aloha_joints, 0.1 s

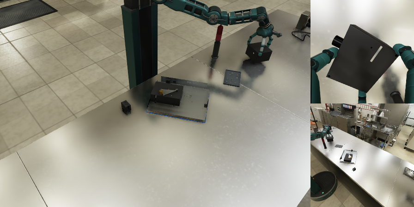R joints -38 64 39 18 -67 152, 572 427 97, 1 0 -100, -43 -90 0, 124, tips 0 -61 154, 66 38 153, -64 37 153. Torso joints 541. Base. Camera 1154 -1002 932, -54 48 -69, 67 74 0
[-0.668, 1.126, 0.682, 0.309, -1.175, 2.656, 0.84, 0.000, -0.061, 0.154, 0.066, 0.038, 0.153, -0.064, 0.037, 0.153, 0.541, 0.000, 0.000, 0.000]

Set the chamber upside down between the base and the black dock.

[-0.667, 1.153, 0.719, 0.303, -1.235, 2.676, 0.74, 0.000, -0.040, 0.153, 0.021, 0.018, 0.153, -0.019, 0.017, 0.152, 0.541, 0.000, 0.000, 0.000]
